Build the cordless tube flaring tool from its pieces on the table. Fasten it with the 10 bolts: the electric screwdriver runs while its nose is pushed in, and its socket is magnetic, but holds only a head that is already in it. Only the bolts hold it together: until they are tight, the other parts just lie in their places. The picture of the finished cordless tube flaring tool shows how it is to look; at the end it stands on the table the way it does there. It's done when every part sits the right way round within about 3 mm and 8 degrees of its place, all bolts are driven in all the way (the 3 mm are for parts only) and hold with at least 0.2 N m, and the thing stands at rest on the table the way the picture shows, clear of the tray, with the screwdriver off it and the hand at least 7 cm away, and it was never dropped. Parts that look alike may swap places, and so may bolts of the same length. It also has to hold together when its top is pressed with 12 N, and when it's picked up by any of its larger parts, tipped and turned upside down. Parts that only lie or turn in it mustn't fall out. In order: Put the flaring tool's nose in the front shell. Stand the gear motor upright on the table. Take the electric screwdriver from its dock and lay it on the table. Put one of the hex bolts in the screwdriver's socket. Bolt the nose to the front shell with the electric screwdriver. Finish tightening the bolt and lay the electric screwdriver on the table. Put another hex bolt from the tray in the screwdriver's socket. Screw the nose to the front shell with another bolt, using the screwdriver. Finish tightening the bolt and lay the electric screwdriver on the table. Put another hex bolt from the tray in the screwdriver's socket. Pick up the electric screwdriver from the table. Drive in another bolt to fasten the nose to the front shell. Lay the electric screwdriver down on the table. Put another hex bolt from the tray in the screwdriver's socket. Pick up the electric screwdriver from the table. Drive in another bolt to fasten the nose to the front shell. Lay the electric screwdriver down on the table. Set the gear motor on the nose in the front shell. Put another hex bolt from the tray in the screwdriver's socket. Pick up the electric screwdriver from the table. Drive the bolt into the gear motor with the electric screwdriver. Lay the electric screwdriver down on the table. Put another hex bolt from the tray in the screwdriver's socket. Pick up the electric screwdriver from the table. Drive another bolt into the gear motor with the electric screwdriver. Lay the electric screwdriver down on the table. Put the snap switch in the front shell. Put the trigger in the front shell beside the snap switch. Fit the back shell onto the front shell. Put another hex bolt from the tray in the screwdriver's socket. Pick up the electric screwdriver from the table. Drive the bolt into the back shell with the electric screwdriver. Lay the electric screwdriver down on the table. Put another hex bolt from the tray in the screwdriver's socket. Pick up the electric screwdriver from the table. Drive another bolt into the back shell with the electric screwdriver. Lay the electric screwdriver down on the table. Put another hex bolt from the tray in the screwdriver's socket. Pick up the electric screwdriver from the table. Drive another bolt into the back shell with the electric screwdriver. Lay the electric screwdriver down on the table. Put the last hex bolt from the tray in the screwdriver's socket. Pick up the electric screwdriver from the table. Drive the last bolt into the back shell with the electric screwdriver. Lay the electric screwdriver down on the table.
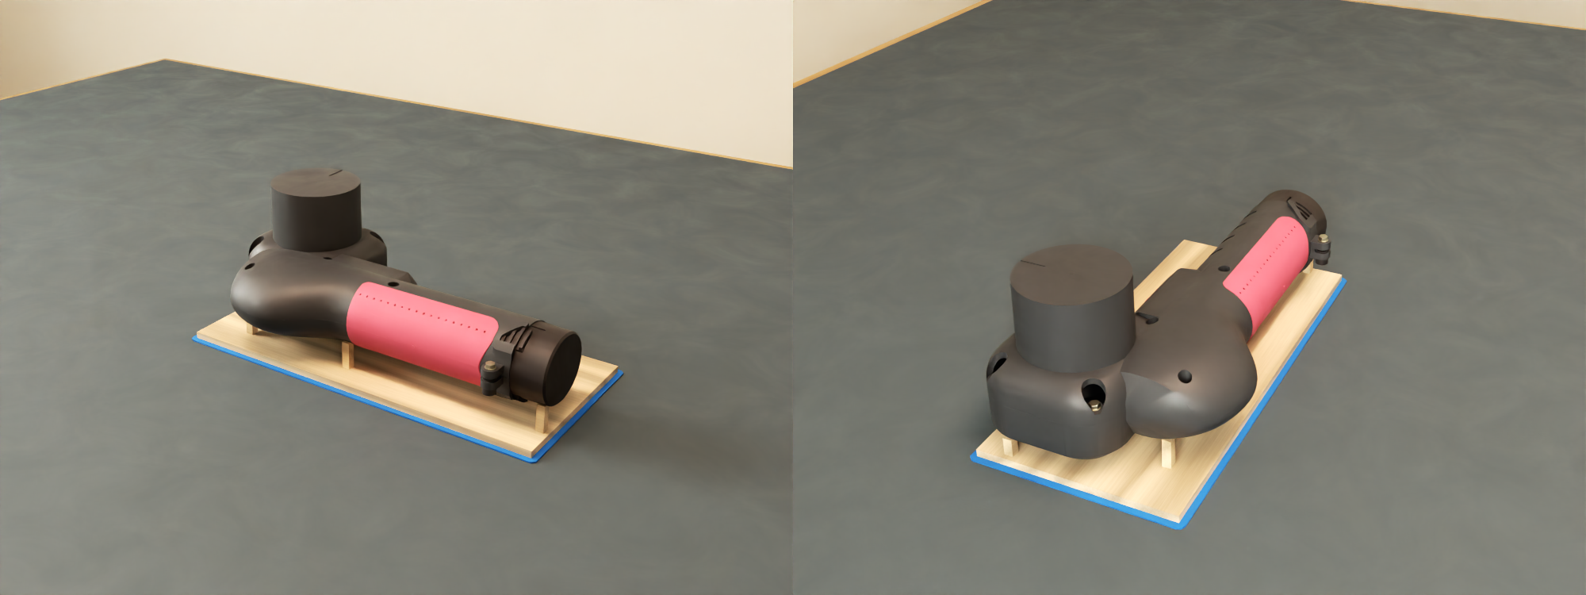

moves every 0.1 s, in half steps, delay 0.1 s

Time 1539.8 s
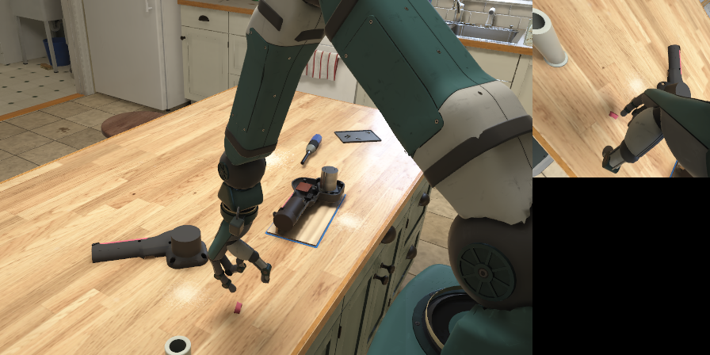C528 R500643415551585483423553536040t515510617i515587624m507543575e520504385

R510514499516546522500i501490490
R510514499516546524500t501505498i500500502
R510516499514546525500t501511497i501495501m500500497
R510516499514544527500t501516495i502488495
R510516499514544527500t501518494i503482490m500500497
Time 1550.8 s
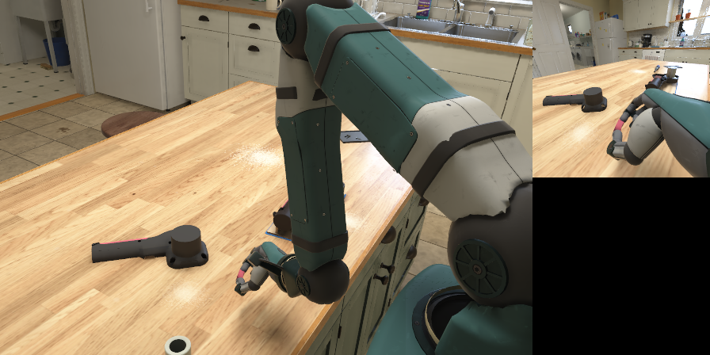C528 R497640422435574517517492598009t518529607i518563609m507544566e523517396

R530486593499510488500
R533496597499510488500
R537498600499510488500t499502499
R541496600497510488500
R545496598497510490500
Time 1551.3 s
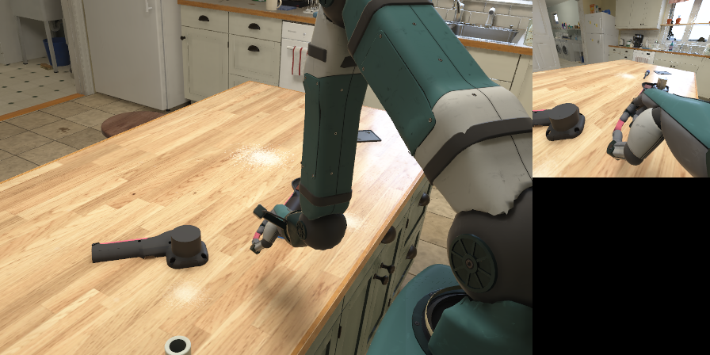C528 R504637444443580521524492597009t518529607i518563609m507544566e532512397

R548496597499510490500
R550496595499508490500
R552498593497508490500
R558500590497508490500
R561500586497508492500
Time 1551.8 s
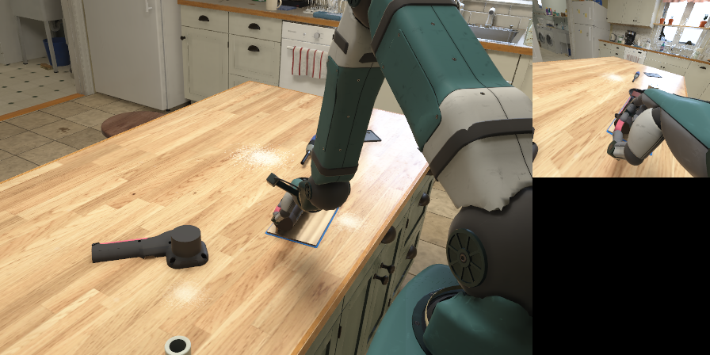C528 R517637471453585523532492595009t517529607i518563609m507544566e543514402

R561498582497508492500
R561498582497508492500
R565500584499508492500
R569498586499508492500
R571498585497506492500
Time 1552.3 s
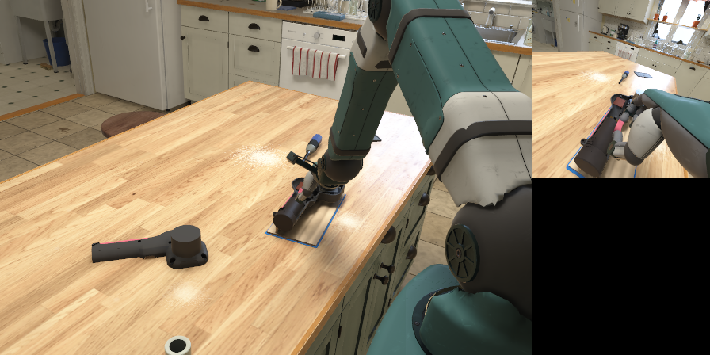C528 R530637490460589523537492593009t517529607i518563609m507544566e549518406

R560506572497506494500
R542522552498504496500
R525534532t500502498
R513538513
R506528503
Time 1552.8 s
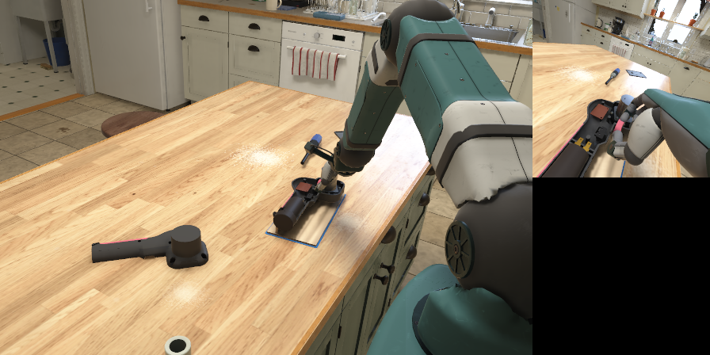C528 R543642507465591522540493591009t517529607i518563609m507544566e555531411

R502514498
R502502500
R502500500500500500500
hold
hold
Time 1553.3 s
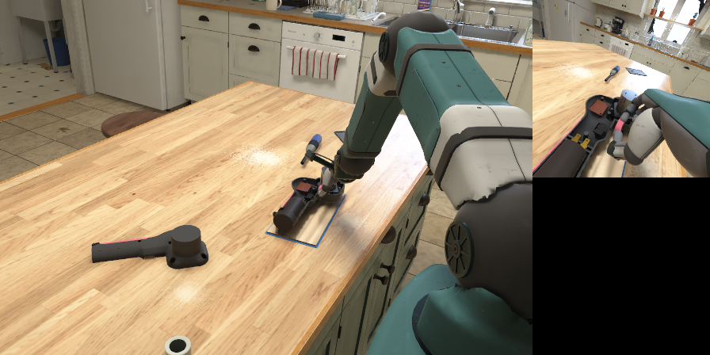C528 R544645507466591522540493591009t517529607i518563609m507544566e556532412

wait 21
R498502500
R490516505498496498500
R483526509496492496500
R485520507
hold
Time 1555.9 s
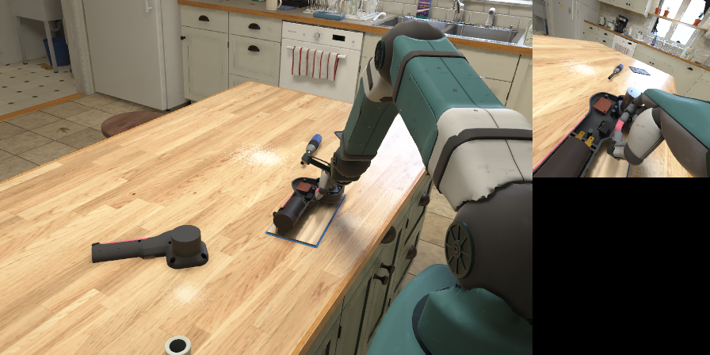C528 R541648508467592520537494593009t517529607i518563609m507544566e555535413

hold
hold
hold
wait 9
R500504500
R498508502
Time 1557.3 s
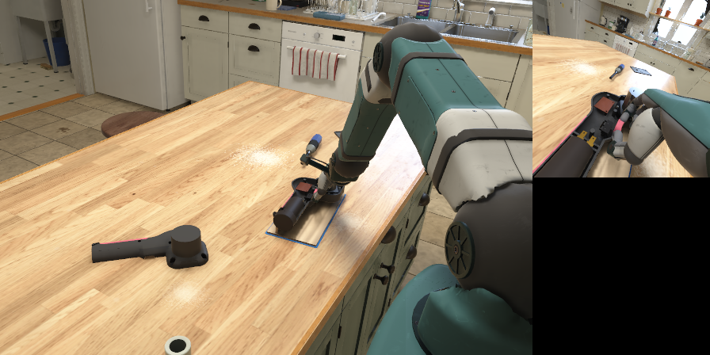C528 R541649508467592520537493593009t517529607i518563609m507544566e554536413

R498508502
R498506500
R500506500
R498506502
R498504502
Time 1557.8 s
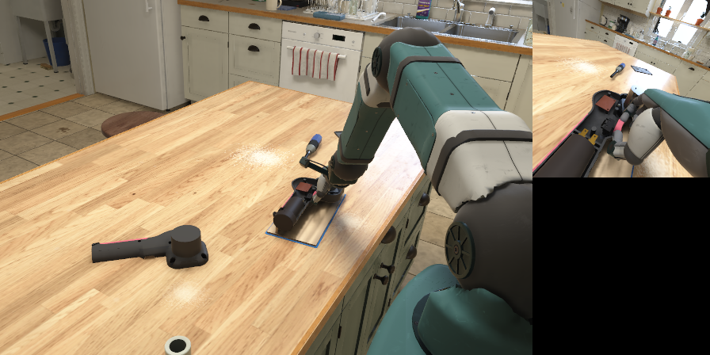C528 R541651508467592520537494593009t517529607i518563609m507544566e554538413

R498504500
R498502500
R498502502
R498502502
R498504502
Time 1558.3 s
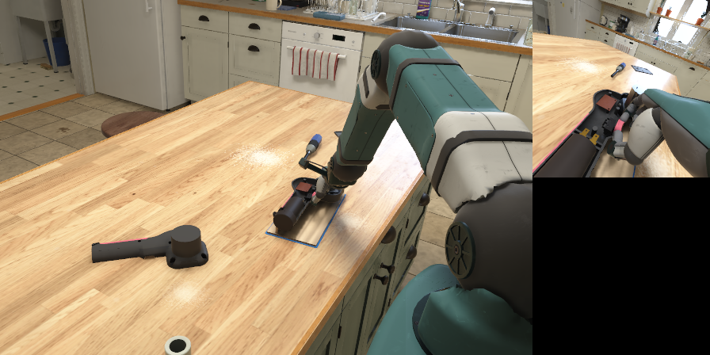C528 R540651508466592520537494593009t517529607i518563609m507544566e554538413

R498506502t500501499
R498506502
R498506500
hold
hold
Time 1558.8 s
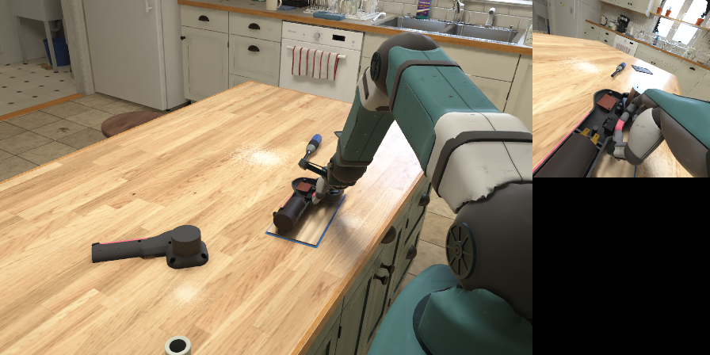C528 R540652508466592520537493593009t517529606i518563608m507544566e554539413

hold
hold
hold
hold
hold
hold
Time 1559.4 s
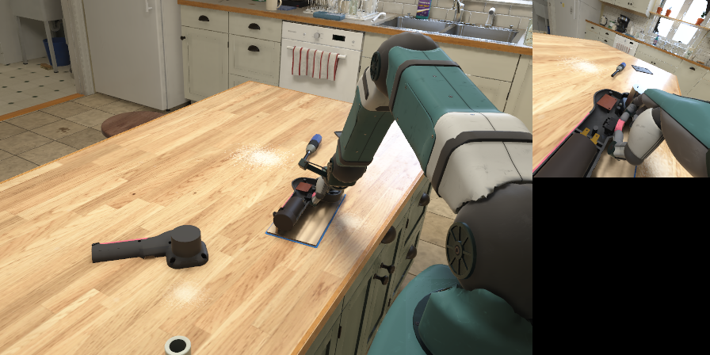C528 R540652508466592520537494593009t517529606i518563608m507544566e554539413

Rt501501500
hold
hold
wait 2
Ri500498499
Rt500499500i500501500
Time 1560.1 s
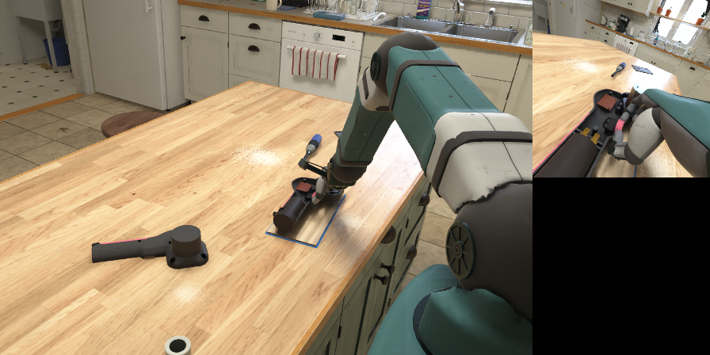C528 R540652508466592520537494593009t517529606i518563608m507544566e554539413

Rt500497501i500503500
Rt500495500i500504500
hold
R500504500t500496501
hold
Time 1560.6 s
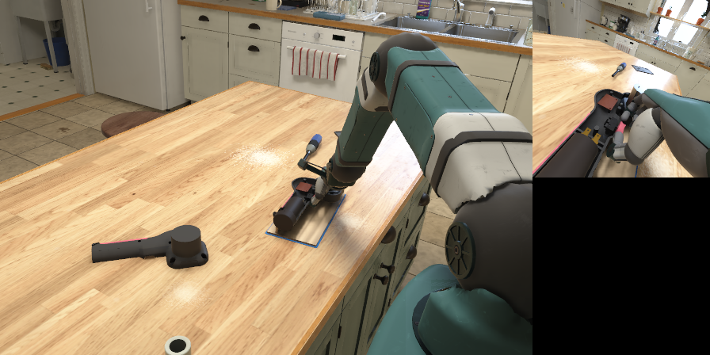C528 R540652508466592520537494593014t516526605i518567608m507544566e554539413

Rt500497501
Rt500498501
Rt500498502
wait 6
R502494500
R504476502
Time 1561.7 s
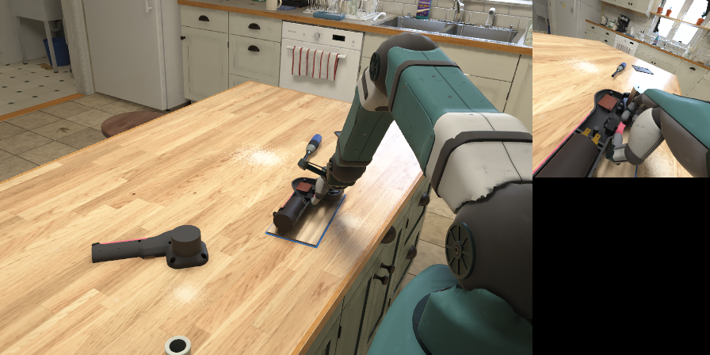C528 R540652508466592520537494593016t516524606i518568608m507544566e554539413

R510462499500498498500t500494500i499507499m500500504
R521460494499498494500t500496499i498509499m500500505
R525466492499498494500i498510499m500500506
R523478492499498494500i499503500
R515486493m500500503
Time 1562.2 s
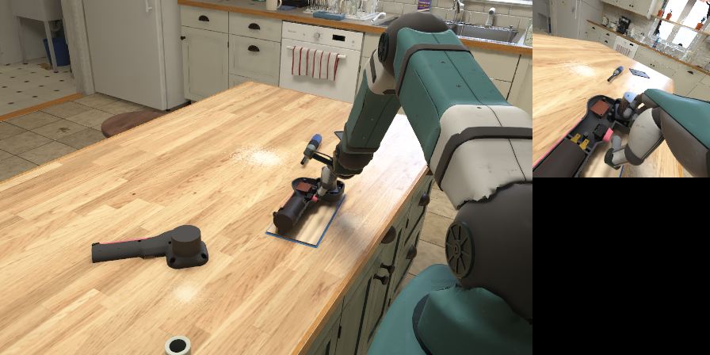C528 R544644507469593519535493593025t516520606i516576607m507543572e555532412

Ri500498500
hold
Ri500499500
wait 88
Rt501499502i500501503m500500501
Rt502494509i500508511m499501513
Rt501484516i501520517m498514535
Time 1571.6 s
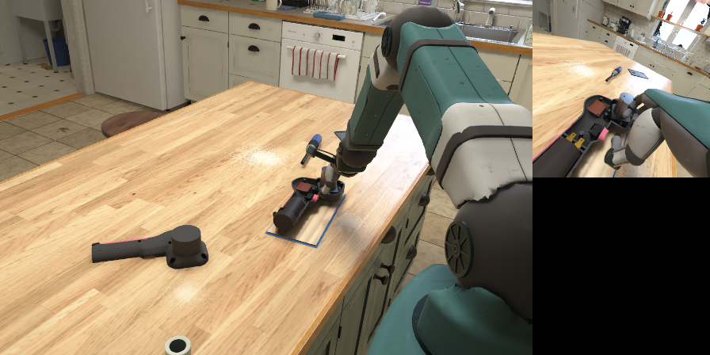C528 R545642507470594519535493593025t516519607i516575609m507543575e556530411

Rt500475515i505526513m499544547
Rt499476508i507521505m501554536
Ri504509501m501548516
Rt498494499i505509498m501526502
Rt498497499i504511496m501514499
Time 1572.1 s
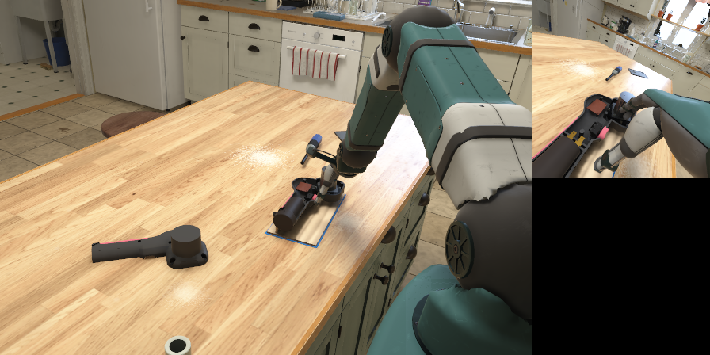C528 R545643506470594518535493593089t517491624i520597627m506593626e556530411

Ri505512496m501513498
Ri504513496m502513498
Rt500499500i504514496m502512498
R493486507i503514495m502511498
R484466503502496500500i503515494m503511497
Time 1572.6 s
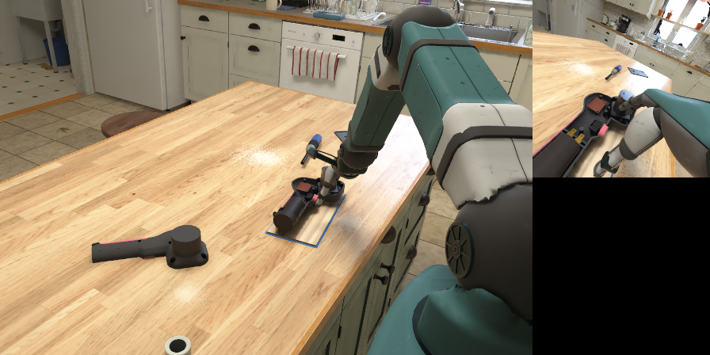C528 R546643505470594518535494593096t515487623i524600626m505604626e556529411

R465450491502492498500t500505501i500502499m502499499
R440448475500488498500i499497500m502497499
R420468457498484498500t500506501i498492502m501495500
R410486446496482498500i499496501m500499500
R409496442496480498500i500498500m500496500
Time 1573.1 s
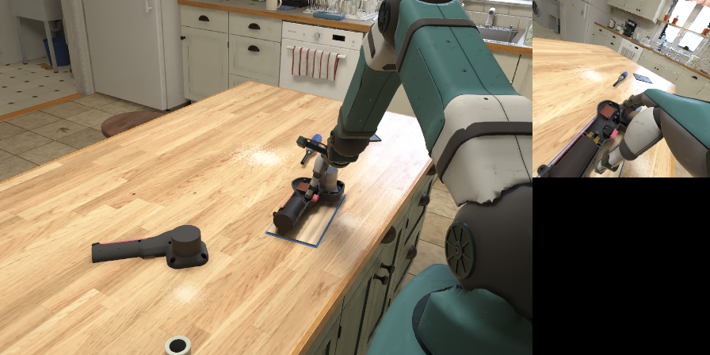C528 R535634500470594516529493596094t515493624i524601625m507603625e552520407

R407500443496480498500i500499500
R406502445496480498500
R406504445496480498500
R409504442496480498500
R409504442496480498500
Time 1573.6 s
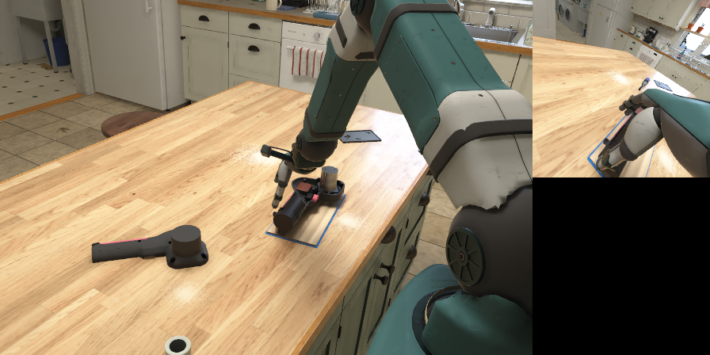C528 R510634484470595507510496599090t515494624i524599625m507599625e539515401

R411504442496480498500
R411502442496478496500
R411500440496478496500
R409500442496478498500
R414506446498480498500
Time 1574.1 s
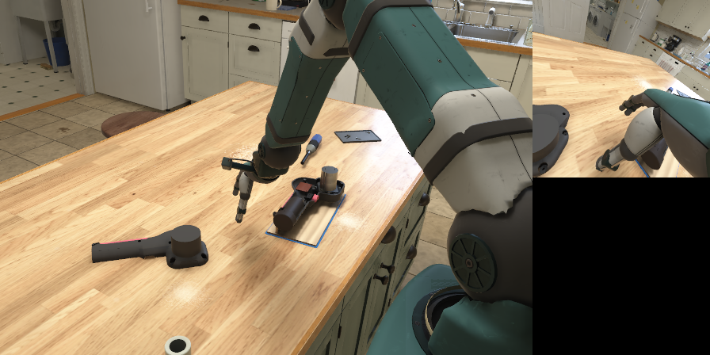C528 R490635471473596500493498600090t515494624i524599625m507599625e530513397

R430514456498484498500
R451522465498488500500
R468524475
R481518486500496500500
R491510493
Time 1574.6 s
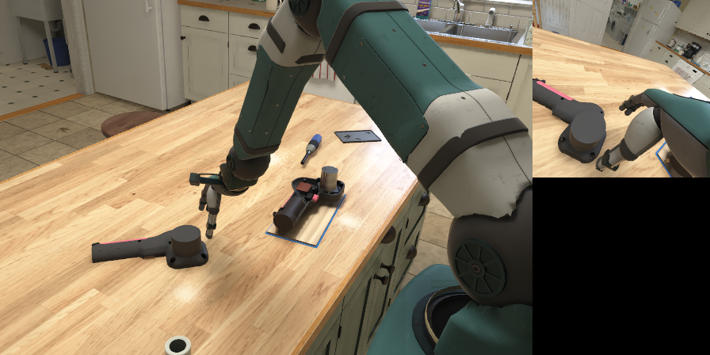C528 R475639460475597495480500598090t515494624i524599625m507599625e521515394

hold
hold
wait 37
R492500497
R481500492500496500500
R465508489500494500500
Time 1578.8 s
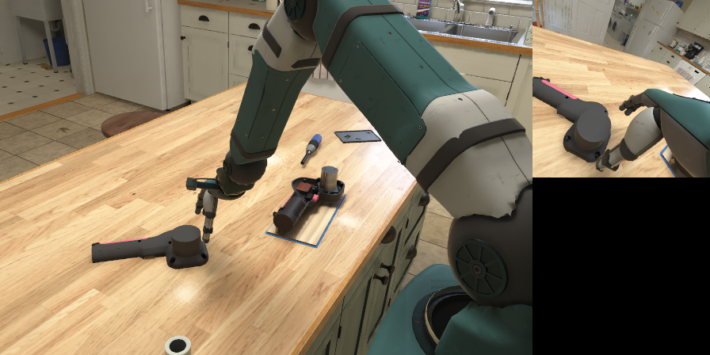C528 R473640459475597494479500598090t515494624i524599625m507599625e520516394

R453520488500492500500
R457530488500492500500
R475536492
R490530497
R500522498
